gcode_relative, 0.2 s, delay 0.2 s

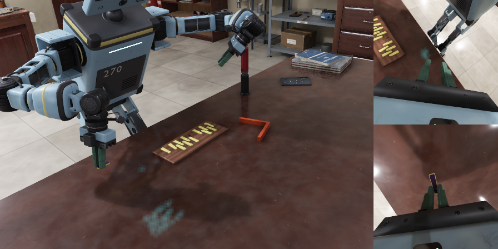R 543 -402 104, 5 -18 -98, 96 26 0, 10. L 433 309 212, -48 -50 -72, -72 70 0, 26. Base. Camera 1441 -793 731, -66 57 -48, 68 72 -8

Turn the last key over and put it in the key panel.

T1 G91 G1 X2.7 Y31.6 Z19.9 A-3.5 B-2.6 C16.6 S0.0
T2 G91 G1 X3.7 Y-7.5 Z29.4 A-3.6 B3.0 C4.3 S25.7
